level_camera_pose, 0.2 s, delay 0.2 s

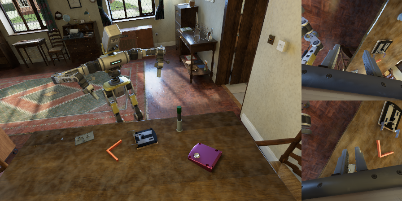R -514 702 1124, 42 90 -6, 68 -36 -64, 16. L -3 705 1413, -17 91 -39, 20 -36 -91, 55. Base. Camera 987, -6 57 82, 99 11 0
R371676531542590494568464436016 L499676603483591461520464409055 B500500500

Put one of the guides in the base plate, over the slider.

R364676532542591492564465431016 L496676596480590462514464408055 B600491396
